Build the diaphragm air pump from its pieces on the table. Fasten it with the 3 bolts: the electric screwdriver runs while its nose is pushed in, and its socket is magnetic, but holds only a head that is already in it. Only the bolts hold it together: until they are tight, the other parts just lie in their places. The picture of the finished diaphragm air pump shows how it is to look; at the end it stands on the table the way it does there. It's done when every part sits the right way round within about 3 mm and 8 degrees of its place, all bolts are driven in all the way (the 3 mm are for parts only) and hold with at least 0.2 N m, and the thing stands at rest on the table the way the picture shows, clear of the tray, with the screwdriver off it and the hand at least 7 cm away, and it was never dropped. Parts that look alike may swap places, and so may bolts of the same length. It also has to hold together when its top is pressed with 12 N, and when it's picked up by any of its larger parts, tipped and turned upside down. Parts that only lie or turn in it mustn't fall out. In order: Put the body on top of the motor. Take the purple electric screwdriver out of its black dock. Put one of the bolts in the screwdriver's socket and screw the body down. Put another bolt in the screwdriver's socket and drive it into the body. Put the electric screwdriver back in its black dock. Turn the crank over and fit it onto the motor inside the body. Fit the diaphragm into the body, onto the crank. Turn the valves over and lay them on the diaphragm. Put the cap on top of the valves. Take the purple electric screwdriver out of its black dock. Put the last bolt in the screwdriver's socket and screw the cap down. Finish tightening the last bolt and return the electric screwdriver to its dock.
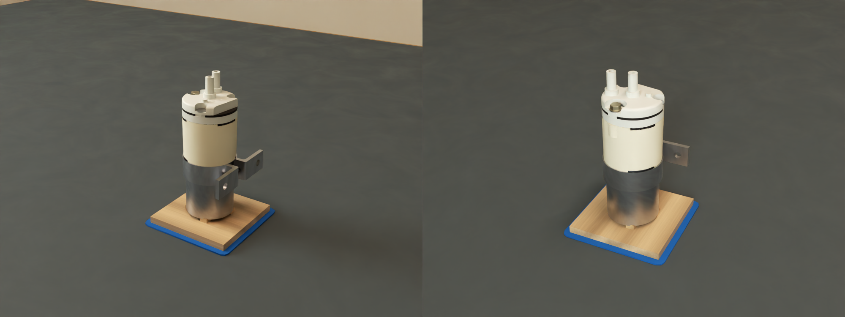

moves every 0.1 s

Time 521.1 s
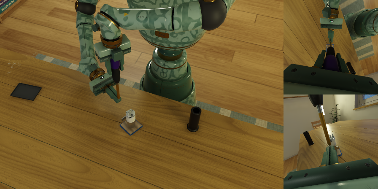C550 R472727433561514422422500438002e431690542 L472685433499600501589500545034e543619424

L500499500500518500500
L500500501500539501500
L500500501500548501500
L500499500500544501500
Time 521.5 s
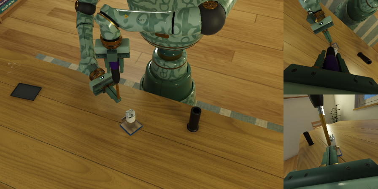C550 R472727433561514422422500438001e431690542 L472685433500600501600500492034e543624424

L500498500500512501500
L500499500501473500500
L500499501500451500500
L500500501500446500500
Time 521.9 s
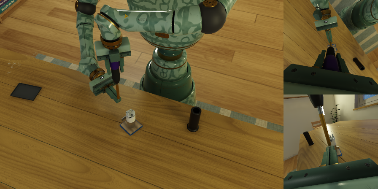C550 R472727433561514422422500438002e431690542 L472685433499600501595500531034e543623423

L500500501500446499500
L500500500500447499500
L501500500500456500500
L501500500500469500500
